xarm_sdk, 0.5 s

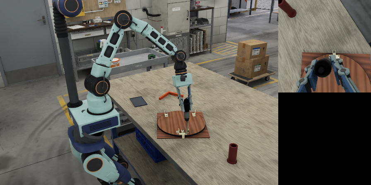R 453 -212 945, -4 -33 -94, -97 24 -4, 30. Base. Camera -314 -1274 1635, 38 83 -41, 90 -44 -6
arm.set_servo_cartesian([453.0, -212.5, 944.9, -177.3, -19.1, -104.6])
arm.set_gripper_position(186)
base.move(0.0, 0.0, 0.0)

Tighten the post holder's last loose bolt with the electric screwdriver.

arm.set_servo_cartesian([452.8, -212.6, 950.1, -177.1, -19.0, -104.6])
arm.set_gripper_position(93)
